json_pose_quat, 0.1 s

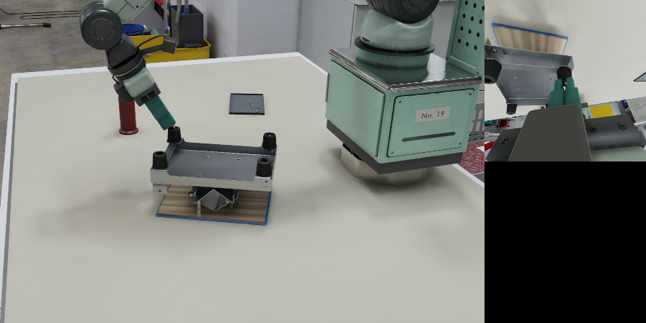R 480 -52 142, -49 -1 -87, 0 -100 1, 6. Camera 674 1009 591, -28 -85 -45, -95 31 2
{"arm": {"position": [0.480, -0.052, 0.142], "rotation": [0.006, 0.967, 0.000, -0.253], "gripper": 0.006}}

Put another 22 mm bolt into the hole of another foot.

{"arm": {"position": [0.480, -0.052, 0.141], "gripper": 0.000}}
